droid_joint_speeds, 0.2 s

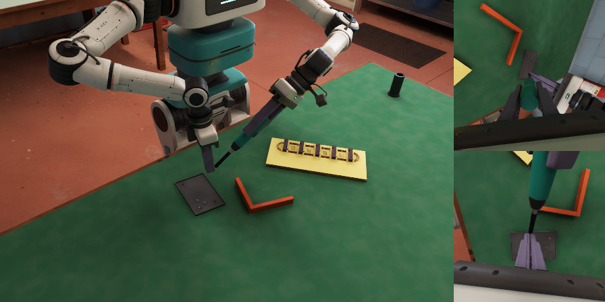R joints 71 68 -95 123 -107 68 -13, 359 -258 78, 4 12 -99, 94 -34 0, 1. L joints 66 14 -76 86 -82 63 -110, 401 -142 179, -24 -67 -70, 26 -74 62, 35. Torso joints 399. Base. Camera 1063 -785 854, -59 50 -63, 63 77 1

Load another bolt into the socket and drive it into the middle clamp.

[0.00, 0.00, 0.00, 0.00, 0.00, 0.00, 0.00, 0.98, -0.01, -0.03, -0.01, -0.02, -0.02, -0.02, 0.01, 0.81, 0.000, 0.000, 0.000, 0.00]
